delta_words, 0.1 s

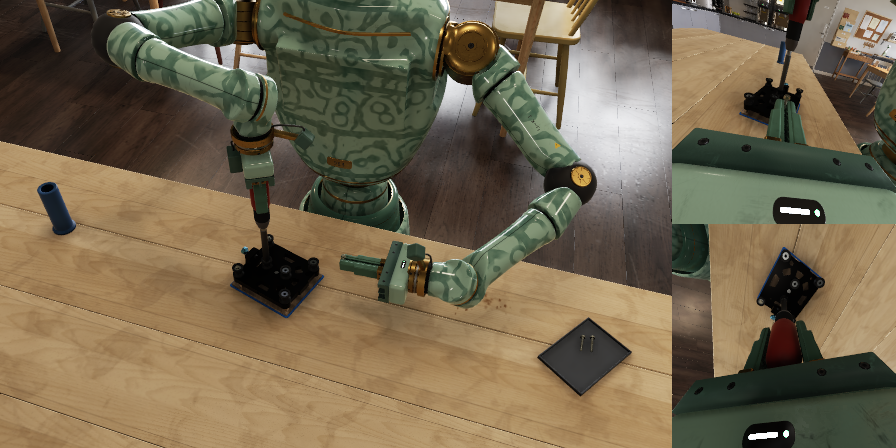R -123 702 766, 1 100 1, 22 0 -98, 34. L 35 817 717, -95 9 30, 31 0 95, 3. Base. Camera 917, 1 71 71, 100 -2 0

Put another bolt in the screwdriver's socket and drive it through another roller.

R up 1 tipaway 0 close 34 L right 0 tipaway 0 close 3 B500500500
